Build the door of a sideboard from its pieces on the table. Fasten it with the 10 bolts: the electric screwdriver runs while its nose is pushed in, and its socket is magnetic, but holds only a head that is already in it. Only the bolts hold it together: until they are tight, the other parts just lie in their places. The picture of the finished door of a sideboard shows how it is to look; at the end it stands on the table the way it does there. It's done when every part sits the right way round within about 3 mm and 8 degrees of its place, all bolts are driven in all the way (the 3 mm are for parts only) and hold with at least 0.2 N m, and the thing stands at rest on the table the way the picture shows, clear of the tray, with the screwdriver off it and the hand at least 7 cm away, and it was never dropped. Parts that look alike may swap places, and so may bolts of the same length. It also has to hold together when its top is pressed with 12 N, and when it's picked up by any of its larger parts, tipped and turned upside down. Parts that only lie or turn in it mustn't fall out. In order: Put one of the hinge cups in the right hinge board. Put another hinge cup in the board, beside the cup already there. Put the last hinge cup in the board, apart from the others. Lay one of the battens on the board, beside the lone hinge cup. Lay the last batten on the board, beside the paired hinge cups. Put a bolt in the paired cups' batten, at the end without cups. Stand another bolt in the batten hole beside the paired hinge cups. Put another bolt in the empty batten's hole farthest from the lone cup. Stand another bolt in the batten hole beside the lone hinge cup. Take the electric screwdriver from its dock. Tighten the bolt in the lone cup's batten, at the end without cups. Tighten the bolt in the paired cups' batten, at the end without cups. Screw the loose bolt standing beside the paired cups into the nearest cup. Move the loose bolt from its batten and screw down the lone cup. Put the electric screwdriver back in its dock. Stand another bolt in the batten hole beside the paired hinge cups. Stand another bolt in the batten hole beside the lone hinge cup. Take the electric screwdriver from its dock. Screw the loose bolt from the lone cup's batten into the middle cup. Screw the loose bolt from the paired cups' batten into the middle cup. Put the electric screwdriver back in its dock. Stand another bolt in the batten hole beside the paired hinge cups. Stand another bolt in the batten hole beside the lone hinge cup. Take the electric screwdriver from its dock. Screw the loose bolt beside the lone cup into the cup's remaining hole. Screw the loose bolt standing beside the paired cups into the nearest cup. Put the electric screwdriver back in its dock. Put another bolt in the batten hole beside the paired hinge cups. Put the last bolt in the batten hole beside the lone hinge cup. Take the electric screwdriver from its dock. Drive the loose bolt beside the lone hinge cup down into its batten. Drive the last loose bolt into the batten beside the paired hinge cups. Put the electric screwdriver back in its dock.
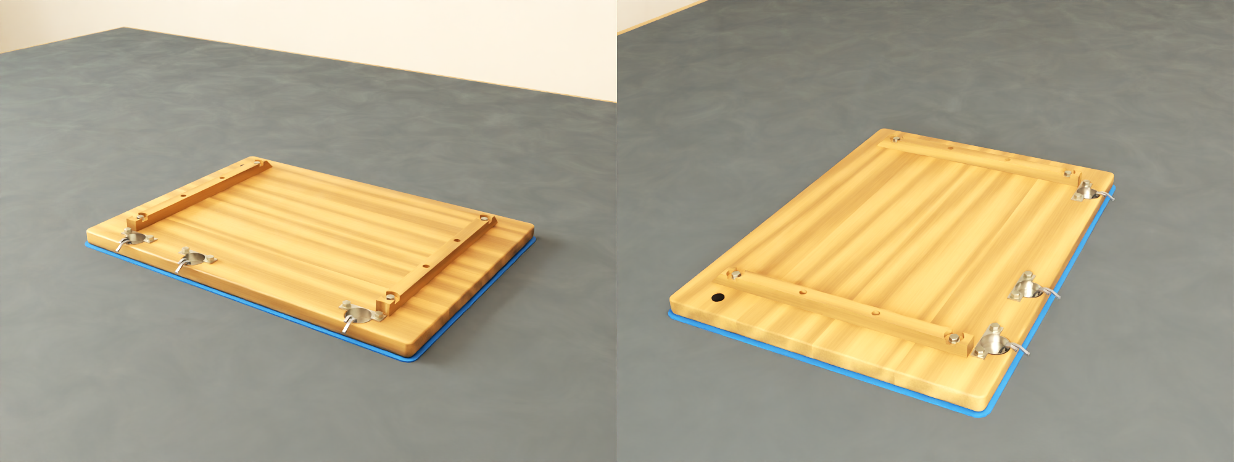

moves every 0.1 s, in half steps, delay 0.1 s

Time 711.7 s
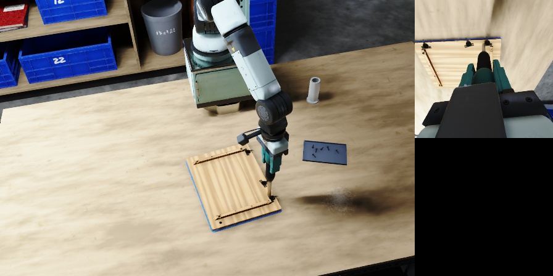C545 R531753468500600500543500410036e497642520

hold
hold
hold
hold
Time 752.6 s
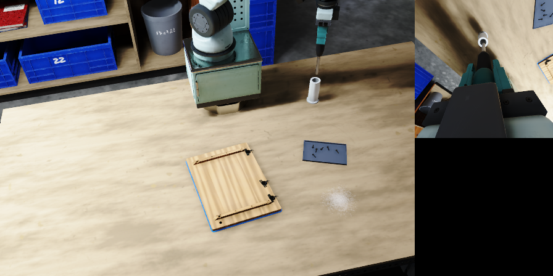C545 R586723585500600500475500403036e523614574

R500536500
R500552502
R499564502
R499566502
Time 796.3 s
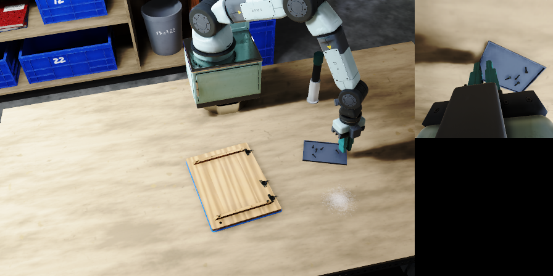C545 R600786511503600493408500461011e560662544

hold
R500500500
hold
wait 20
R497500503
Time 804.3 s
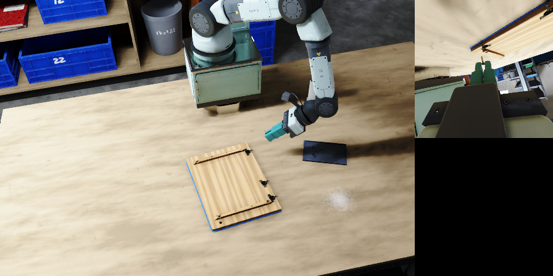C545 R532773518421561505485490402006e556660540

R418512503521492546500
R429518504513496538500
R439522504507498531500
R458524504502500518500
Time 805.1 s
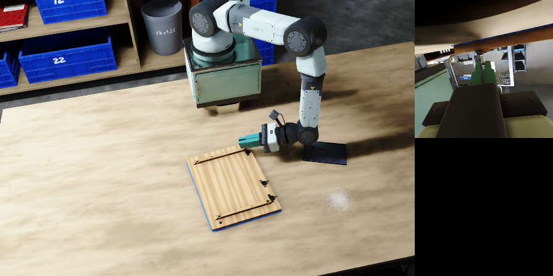C545 R510780519404527508492500400006e561685534

hold
hold
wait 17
R502502500
hold
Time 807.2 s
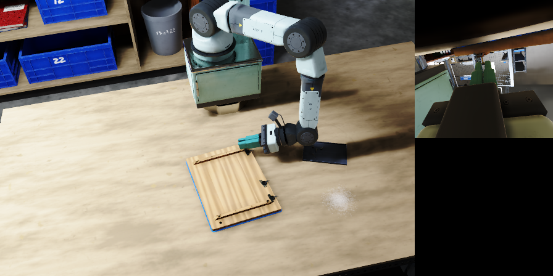C545 R510781519404528508492500400006e561686534

R500504500
R500504500
R500504500
R500504500
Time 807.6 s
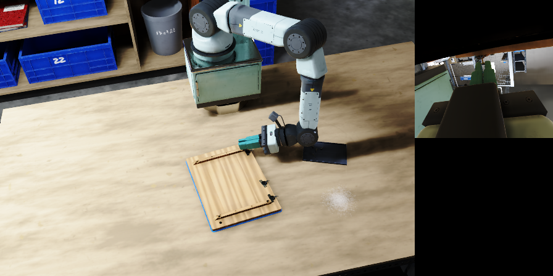C545 R510782519404528508492500400006e561687534

hold
hold
hold
hold
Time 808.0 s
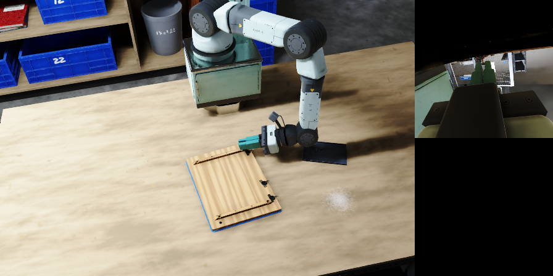C545 R510782519404527508492500400006e561687534

hold
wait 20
R500500498
R501502498
hold
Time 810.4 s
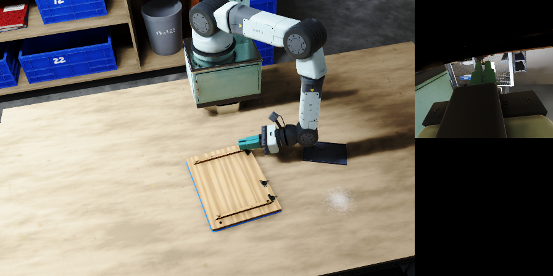C545 R510782519404527508492500400006e561687534

hold
hold
hold
hold
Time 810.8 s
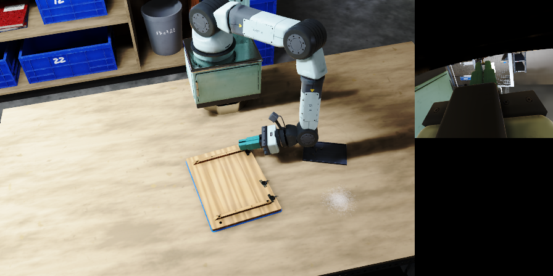C545 R510782518404528508492500400006e561687534

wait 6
R500502500
hold
R500502500
hold
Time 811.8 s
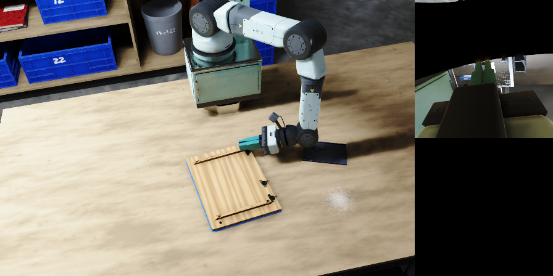C545 R510783518404528508492500400006e561687534

R500502500
hold
R500502500
R500502500
hold
R500502500
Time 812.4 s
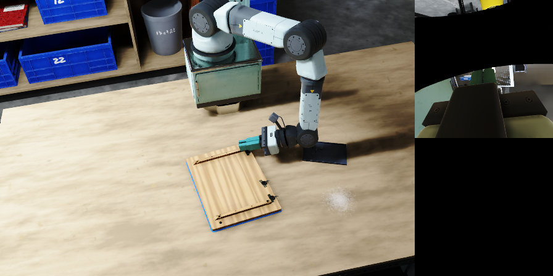C545 R511783518404528508492500400006e561688533

hold
R500502500
hold
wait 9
R500500500500500500514
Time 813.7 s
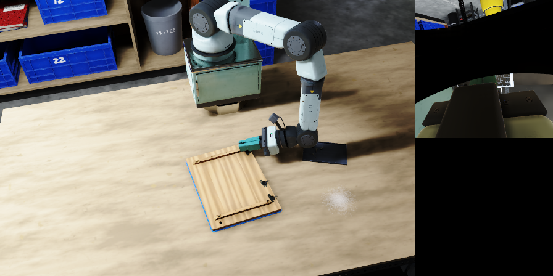C545 R511783518404528508492500400006e561688533

R500500500500500500512
hold
hold
hold
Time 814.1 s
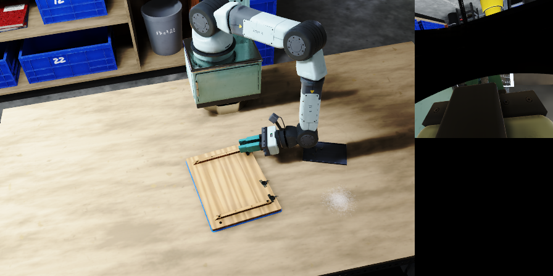C545 R511783518404528508492500400018e561688533

hold
hold
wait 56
R502496500
R504486501
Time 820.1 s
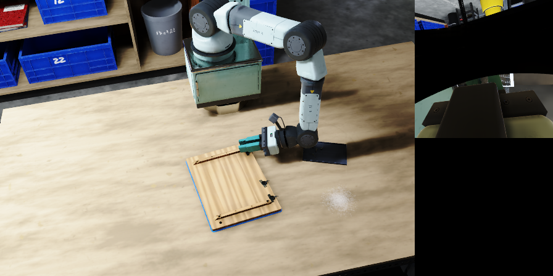C545 R511783518404528508492500400018e561688533

R511474504
R522460505500500498500
R536448512500500490500
R549440525499500478500
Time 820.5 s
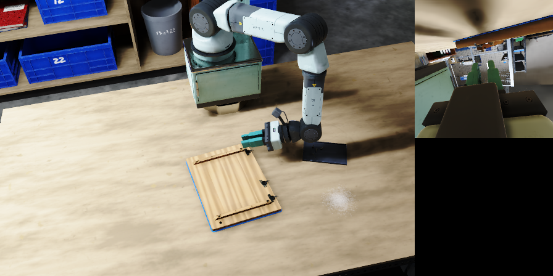C545 R514777519405529508492500400018e561683535

R560438535497500468540
R565436542497500462540
R567438548499500459540
R568440552498502457540
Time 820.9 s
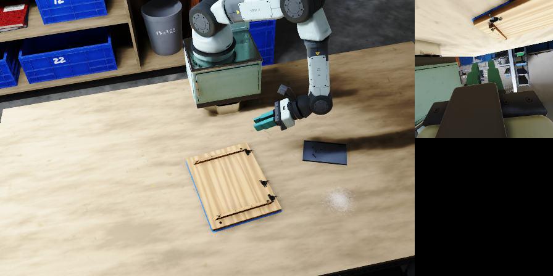C545 R526764527414551506492500400026e558661541

R570442553496502458530
R571444555496500458500
R571450557498500457500
R571452559498500457500
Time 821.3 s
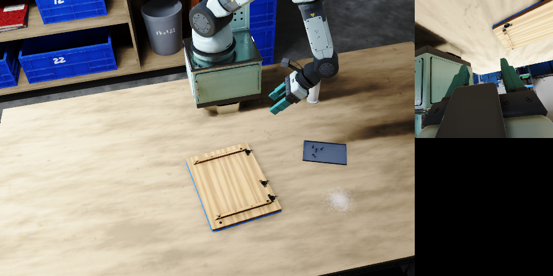C545 R541752538434575505492499400063e548638552

R574454561498500457500
R572458561498500457500
R570460564499502459500
R569460568499502459500
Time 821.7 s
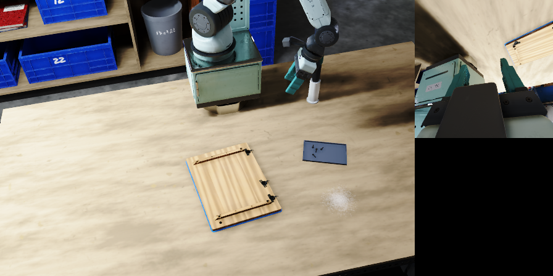C545 R556743551461592503492500400063e536623563

R570462572499500459500
R570466572497500462500
R568468570498500466500
R568470572499500471500
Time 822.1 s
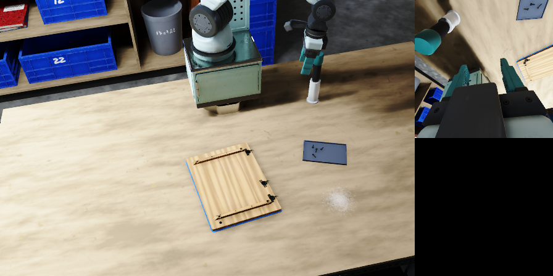C545 R571735566488599501492500400063e527615573

R561474566499500480500
R553480559
R543486552
R534494541
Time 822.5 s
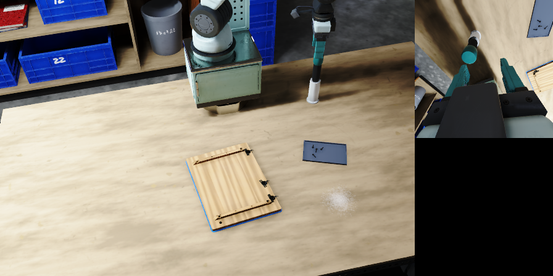C545 R583730579500600500492500400063e525613580

R525498529
R515502521
R507504513
hold
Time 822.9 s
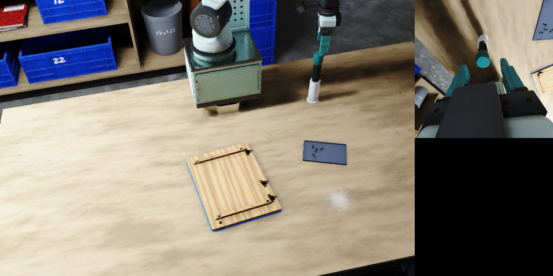C545 R588730585499600500492500400063e529615581

R502500501
hold
hold
hold
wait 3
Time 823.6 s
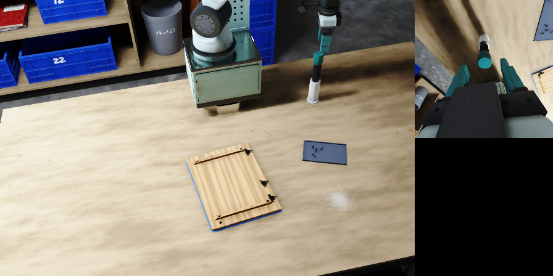C545 R588730585500600500492500400063e529615581

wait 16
R498506500
R496514501
R494530501
R492544502
R492554500
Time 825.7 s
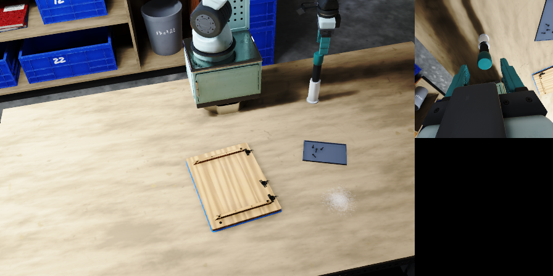C545 R588733586500600500492500400063e531616581

R494556499
R496556499
R498556499
R500548498
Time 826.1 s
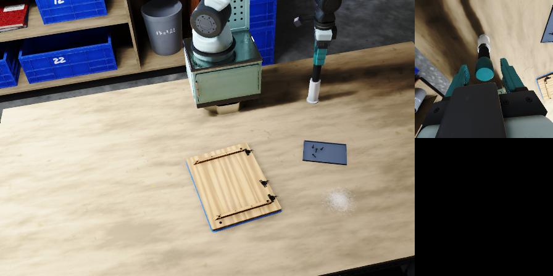C545 R586745586499600500492500400063e539620580

R498540500
R498528500
R499518502
hold
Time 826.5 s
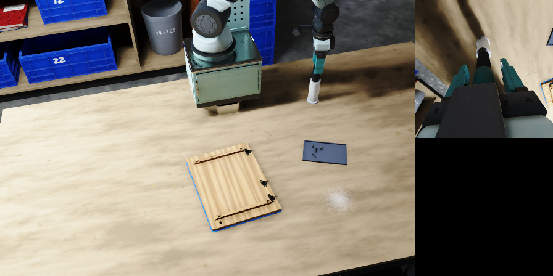C545 R586753585500600500492500400063e545625579

R500502500
R500500500500500498460
R500500500500500500460
R500500500500500500460
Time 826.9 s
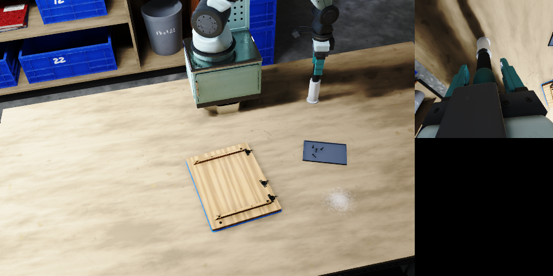C545 R586754586500600500492500400063e546625580

R500500500500500500460
R500500500500500500460
R500500500500500500464
hold
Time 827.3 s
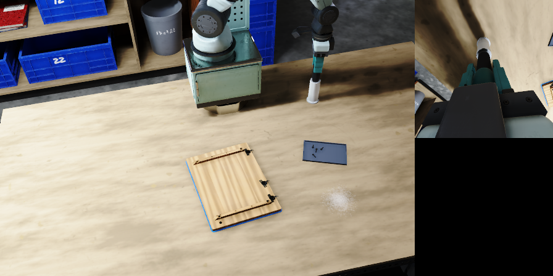C545 R586754586500600500492500400035e546625580

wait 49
R500494500
R498486500
R498472500
R500458500
R502446501
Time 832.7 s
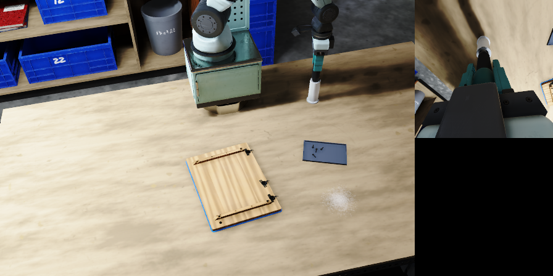C545 R586752586500600500492500400035e543623580

R502438501
R502434500
R499432494
R492426485500506500500
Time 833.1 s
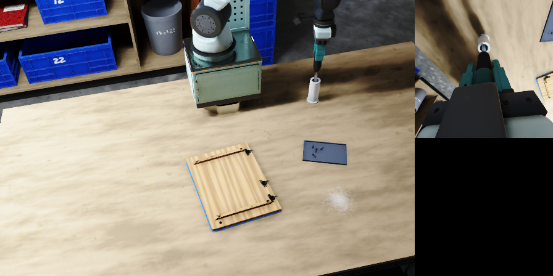C545 R586740586500600500492500400035e534618580

R483428471500514500500
R470436450500532500500
R455452432500548500500
R445468425500556500500
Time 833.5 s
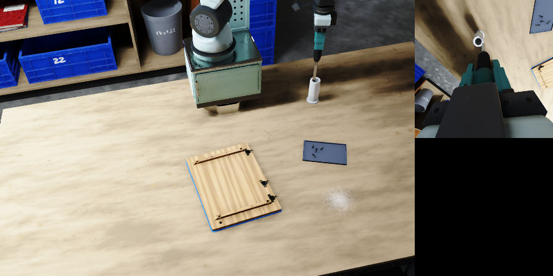C545 R582725580500600500480500402035e521612582

R439482422500558500500
R435496423500558502500
R433504423500560500500
R434508427498558500500
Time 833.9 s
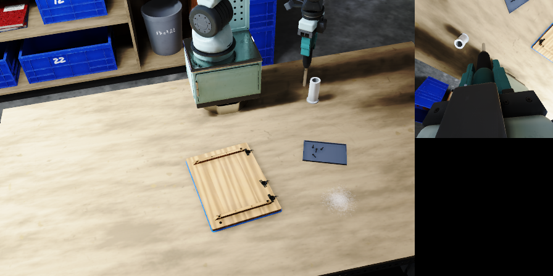C545 R569721564500600500442500419035e511609583

R430510428500558500500
R428514431500556500500
R424518430500556500500
R425522433500556502500
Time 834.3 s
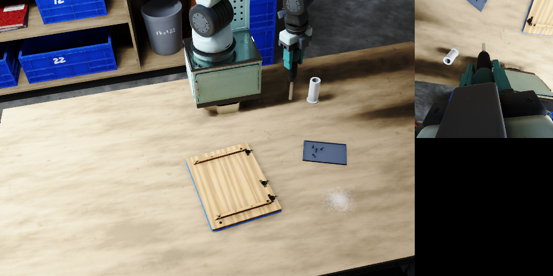C545 R555723549501600500414501449035e506608581

R426526437500554502500
R425528442498554500500
R423530442498554500500
R419534443500554500500
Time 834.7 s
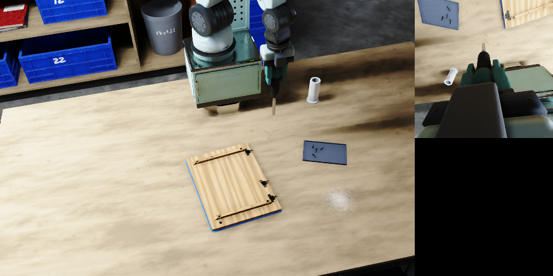C545 R539729535500600500401500487035e505608577

R418538447500554500500
R425540452500550500500
R437538457500542502500
R449538465500532502500
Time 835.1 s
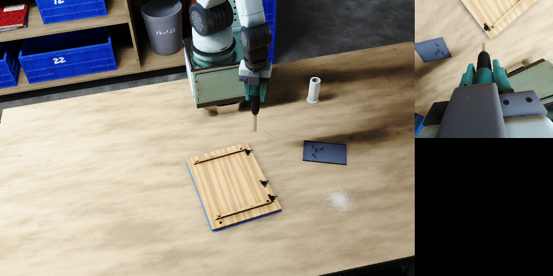C545 R522737524501600500403501526035e506611567

R459536475498520500500
R472532484498510500500
R482528492
R491520498
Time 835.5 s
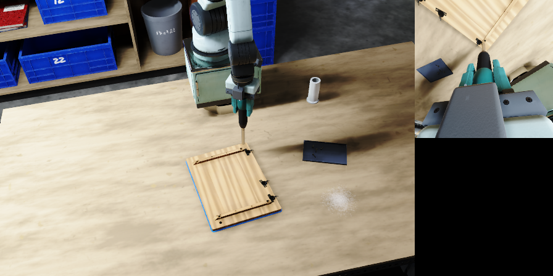C545 R513745519500600500409500542035e506615557

R498510500
hold
hold
hold
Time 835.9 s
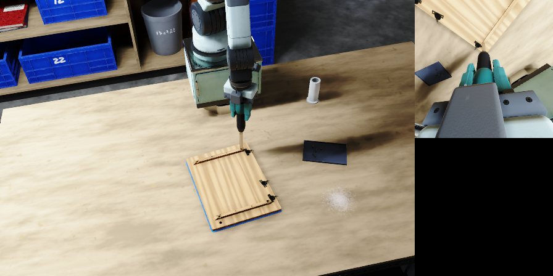C545 R512748518500600500409500542035e507616554

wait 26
R498500500
R496500501
R496502501
R500502500
R500504500
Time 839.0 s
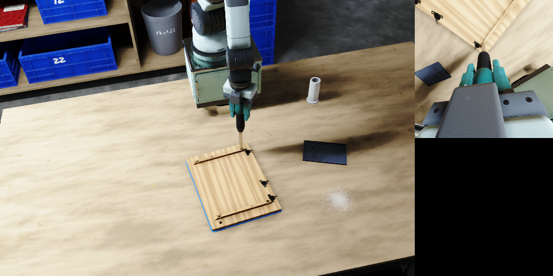C545 R512749519500600500409500542035e507616553

R500504500
hold
R500502500500498500500
R500502500500484500500
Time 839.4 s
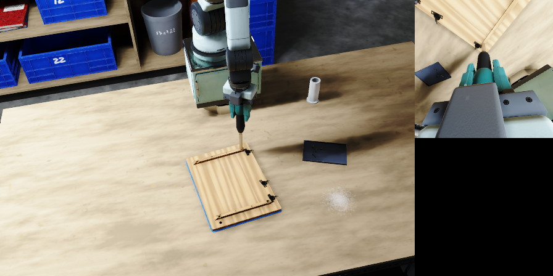C545 R512749518500600500409500542035e507616553

R500500500500470500500
R500500500500462500500
R500500500500460500500
R500500500500460500500
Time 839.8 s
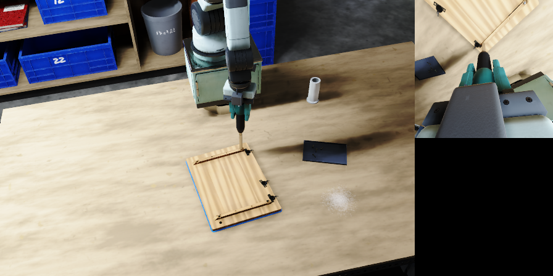C545 R512749518500600500403500525035e505616552

R500500500500460500500
R498500500500462500500
R500498500500460500500
R498500500500460500500
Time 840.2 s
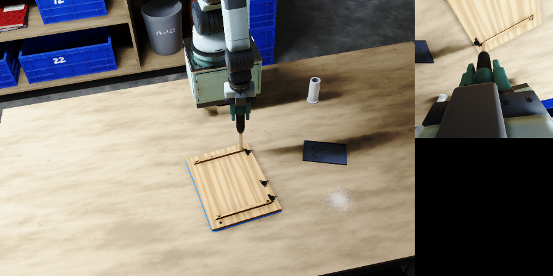C545 R512750518501600500400501497035e503617552

R500500500500462500500
R500502500500462500500
R500502500500462502500
R500500500500460500500
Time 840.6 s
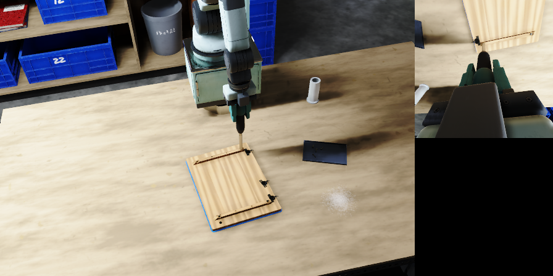C545 R511750518501600500405501469035e501617551

R498500500500460500500
R498500500500462500500
R500502500500462502500
R500500500500476502500
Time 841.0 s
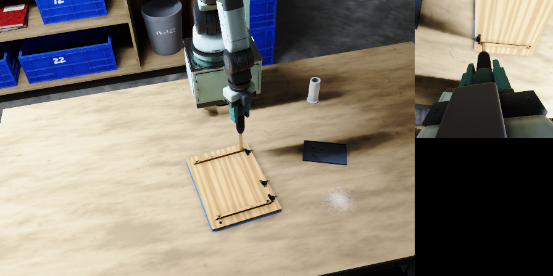C545 R511750518501600500418501443035e499617550

hold
hold
R498500500500500500500
hold
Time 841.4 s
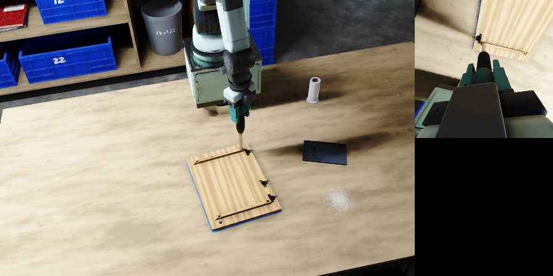C545 R511750518501600500425501434035e498617550

hold
hold
hold
hold
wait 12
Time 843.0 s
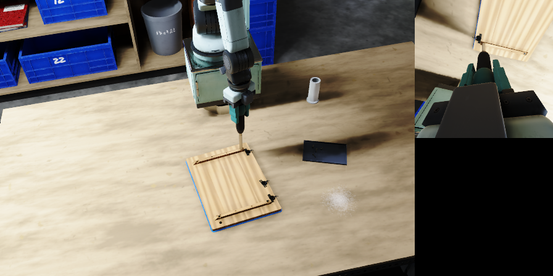C545 R511750518501600500425501434035e498617550

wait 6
R500500500500494502500
R500500500500468500500
R500500500500442500500
R500500498500430500500
R500498498500434500500
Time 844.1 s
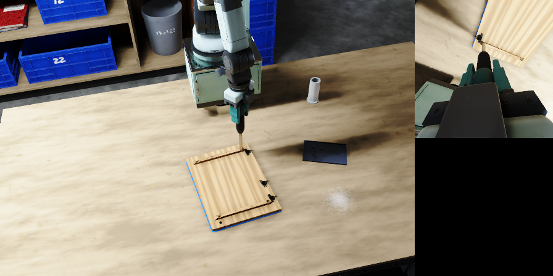C545 R511750518501600500441501419035e496617549

R500496500500452500500
R500492500500472500500
R500484500
R500480498
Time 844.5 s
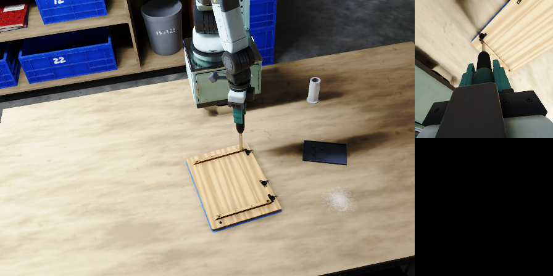C545 R511749518501600501473501404035e493617549

R500476500
R501476498
R504480491
R508484482
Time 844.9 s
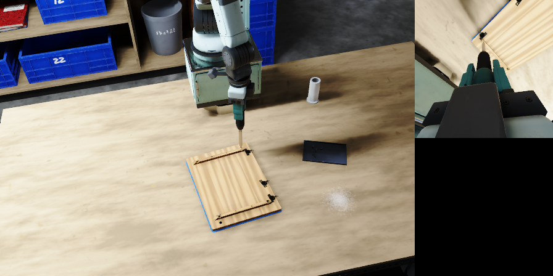C545 R511745518501600501474501403035e492615553

R515486466
R523490447
R532494427
R538498415498500500500
